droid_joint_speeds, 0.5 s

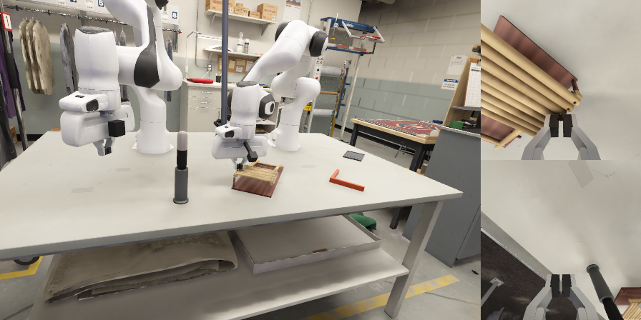R joints -30 12 14 129 -4 39 -66, 577 -506 171, 0 1 -100, -80 60 1, 3. L joints 29 37 18 108 -18 38 -119, 498 -97 79, 0 1 -100, 6 -100 -1, 5. Camera 1293 -425 406, -87 36 -33, 35 93 10

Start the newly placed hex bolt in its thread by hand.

[0.00, 0.00, 0.00, 0.00, 0.00, 0.00, 0.00, 0.92, -0.34, 0.10, 0.37, -0.03, -0.38, 0.09, -1.89, 0.91]
